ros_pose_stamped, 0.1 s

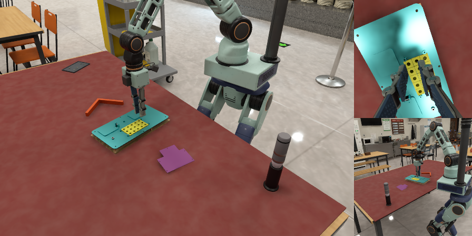R 478 -152 84, 0 2 -100, 14 99 2, 24. Base. Camera 1086 568 671, -63 -54 -56, -65 76 -1
pose: {position: {x: 0.4777, y: -0.1515, z: 0.0835}, orientation: {x: -0.071, y: -0.997, z: -0.012, w: 0.003}}
gripper: {position: 0.0236}
base: {forward: 0.0000, left: 0.0000, turn_left: 0.000}

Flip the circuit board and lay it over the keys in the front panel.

pose: {position: {x: 0.4824, y: -0.1362, z: 0.0858}, orientation: {x: -0.144, y: -0.989, z: -0.034, w: 0.004}}
base: {forward: 0.0001, left: 0.0000, turn_left: 0.000}
